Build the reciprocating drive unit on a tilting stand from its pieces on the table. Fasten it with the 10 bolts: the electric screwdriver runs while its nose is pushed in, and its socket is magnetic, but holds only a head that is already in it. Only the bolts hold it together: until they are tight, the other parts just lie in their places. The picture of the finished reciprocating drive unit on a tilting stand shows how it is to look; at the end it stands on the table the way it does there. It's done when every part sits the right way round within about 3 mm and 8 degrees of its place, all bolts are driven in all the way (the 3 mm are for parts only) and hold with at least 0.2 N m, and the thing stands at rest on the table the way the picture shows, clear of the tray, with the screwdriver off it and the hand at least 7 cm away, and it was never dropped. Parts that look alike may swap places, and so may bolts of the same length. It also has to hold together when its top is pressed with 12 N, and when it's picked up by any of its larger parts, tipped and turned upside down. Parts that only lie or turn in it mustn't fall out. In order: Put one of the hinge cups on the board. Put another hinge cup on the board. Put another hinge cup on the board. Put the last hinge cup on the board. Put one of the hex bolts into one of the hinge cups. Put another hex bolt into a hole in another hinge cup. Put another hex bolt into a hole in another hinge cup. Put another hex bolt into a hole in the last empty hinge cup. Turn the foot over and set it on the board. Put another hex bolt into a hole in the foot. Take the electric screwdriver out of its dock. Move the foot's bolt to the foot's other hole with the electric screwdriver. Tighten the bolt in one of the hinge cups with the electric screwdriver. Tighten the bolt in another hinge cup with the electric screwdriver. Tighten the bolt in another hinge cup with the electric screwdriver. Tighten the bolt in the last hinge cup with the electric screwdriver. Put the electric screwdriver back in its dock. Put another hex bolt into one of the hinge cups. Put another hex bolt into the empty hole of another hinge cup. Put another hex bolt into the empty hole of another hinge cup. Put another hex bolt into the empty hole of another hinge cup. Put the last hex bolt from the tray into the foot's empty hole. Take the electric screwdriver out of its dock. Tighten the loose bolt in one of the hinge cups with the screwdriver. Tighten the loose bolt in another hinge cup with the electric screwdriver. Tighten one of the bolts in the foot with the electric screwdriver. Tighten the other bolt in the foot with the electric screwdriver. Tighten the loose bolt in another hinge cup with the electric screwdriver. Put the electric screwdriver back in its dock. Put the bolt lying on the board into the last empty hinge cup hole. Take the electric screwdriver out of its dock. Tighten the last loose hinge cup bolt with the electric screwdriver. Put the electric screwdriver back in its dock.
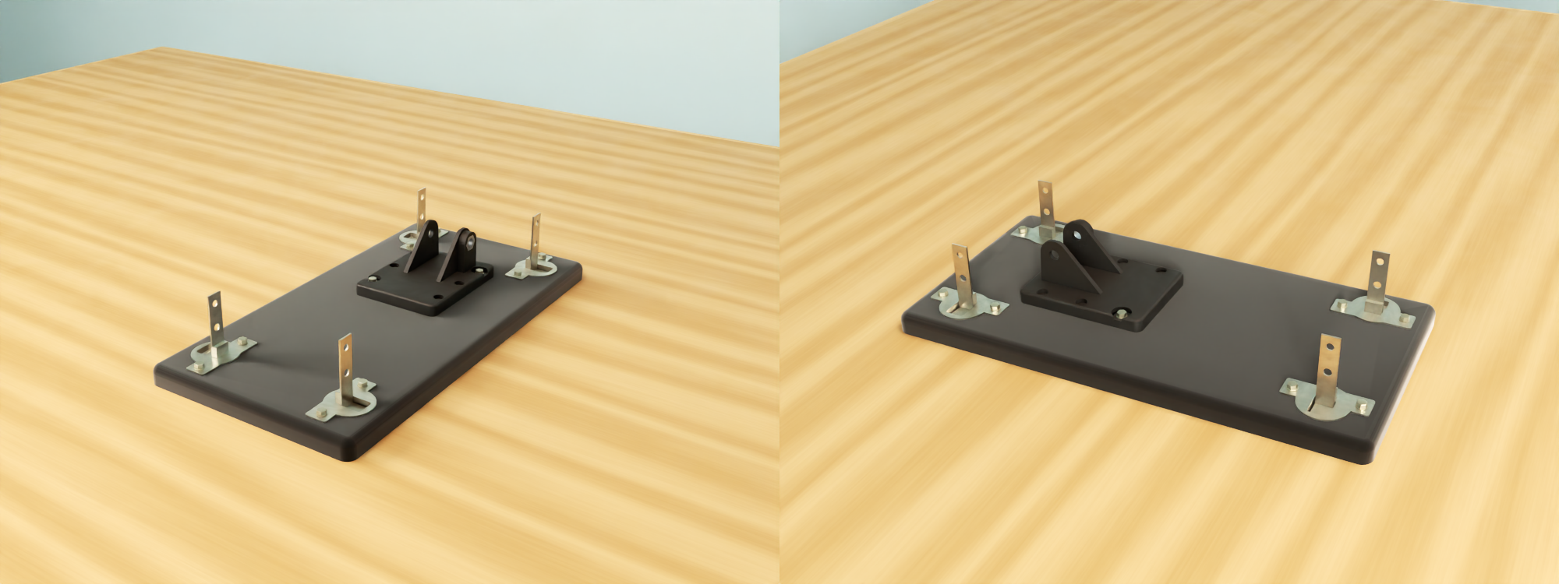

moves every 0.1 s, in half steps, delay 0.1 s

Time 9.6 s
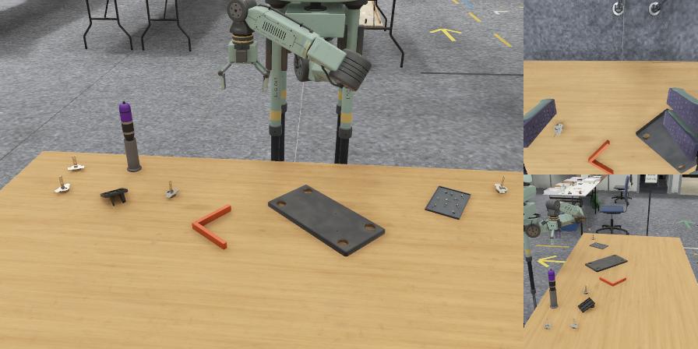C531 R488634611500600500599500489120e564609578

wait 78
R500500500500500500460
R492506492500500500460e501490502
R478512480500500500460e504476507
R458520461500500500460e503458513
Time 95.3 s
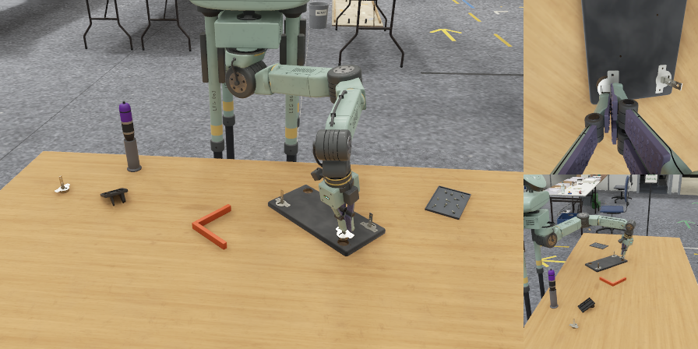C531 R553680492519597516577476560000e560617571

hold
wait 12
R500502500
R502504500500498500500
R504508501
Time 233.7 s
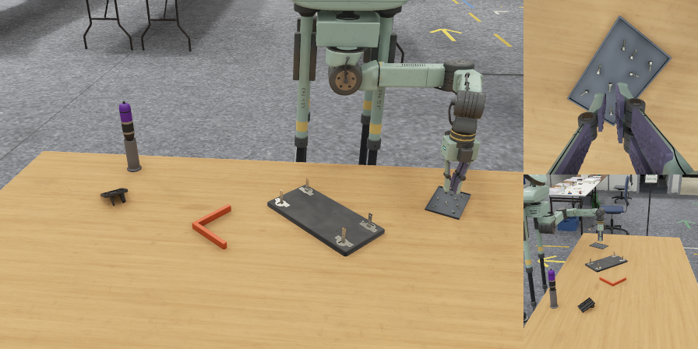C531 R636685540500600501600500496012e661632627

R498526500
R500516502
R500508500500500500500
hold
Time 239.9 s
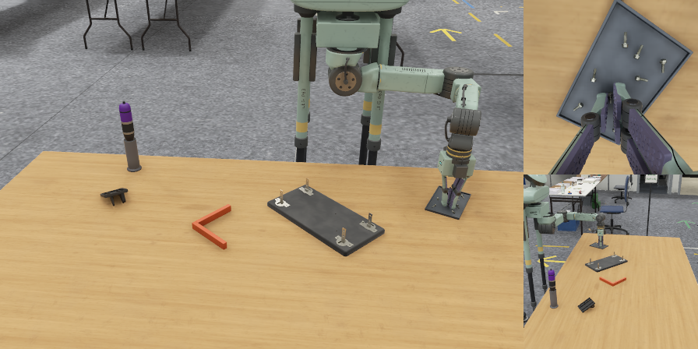C531 R636693540500600500600500496006e661636627

R500476502
R494462501
R476452498500502500500e499470489
R453450497500506500500
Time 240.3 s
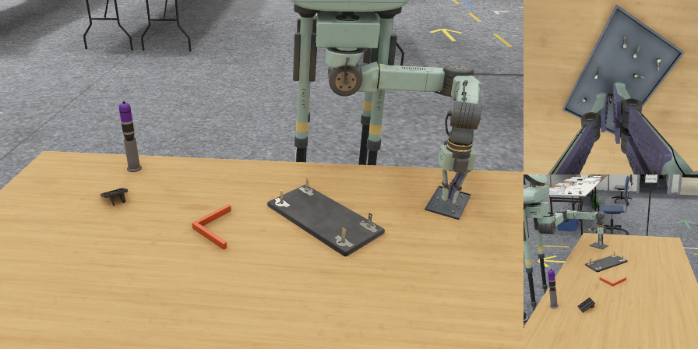C531 R633685540500600500600500495006e661633627

R429456495502508500500
R409464494502510500500e490480456
R395462491500512500500
R395464493500514500500e480474446
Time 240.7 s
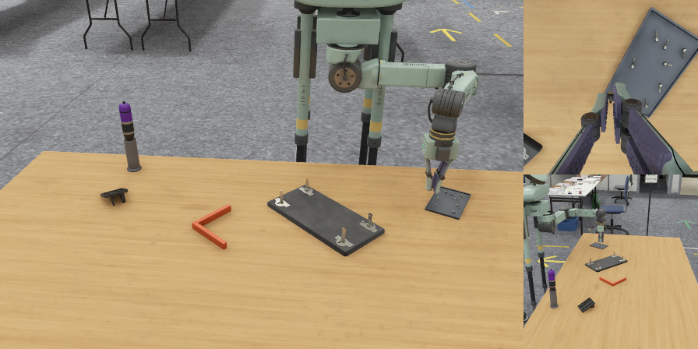C531 R614677539500600500599500487006e659627618

R394468495500514500500
R395470493502512500500
R395474493500512502500e471480435
R390486494500514502500
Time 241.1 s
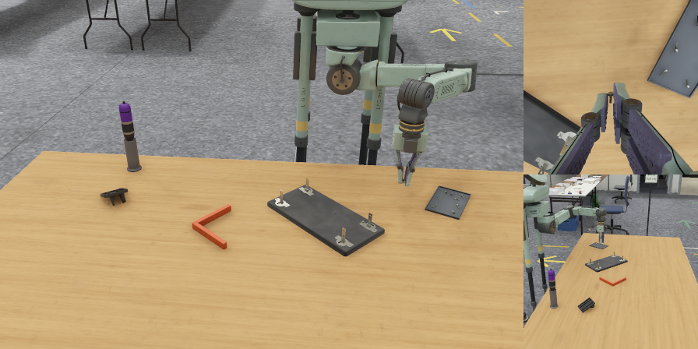C531 R592672538501600500598499478006e653623605

R388492493500514502500
R388496493501512502500e455488425
R392500496500512500500
R389504497500512500500
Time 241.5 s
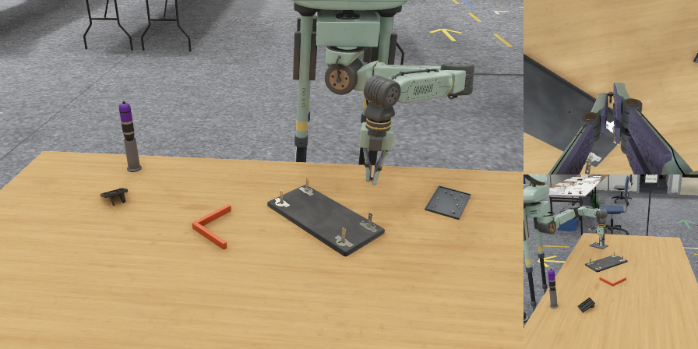C531 R572671537501600501596500471006e644620590

R389506497500512502500e439494429
R387504497500512502500
R386498497500514502500
R388496495500514502500e421492435
